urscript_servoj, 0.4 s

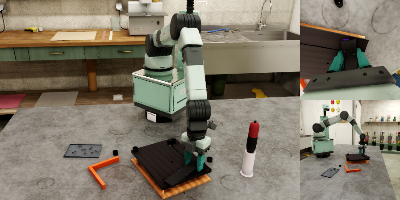R joints -55 62 -6 82 9 37 46, 353 410 62, 0 0 -100, 1 100 0, 41. Camera 1141 840 712, -71 -58 -40, -63 78 0
servoj([-0.9587, 1.0740, -0.1013, 1.4276, 0.1484, 0.6393, 0.8015])
rq_move(144)

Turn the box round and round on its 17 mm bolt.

servoj([-0.9489, 1.0892, -0.0856, 1.4143, 0.1231, 0.6485, 0.7451])
rq_move(173)
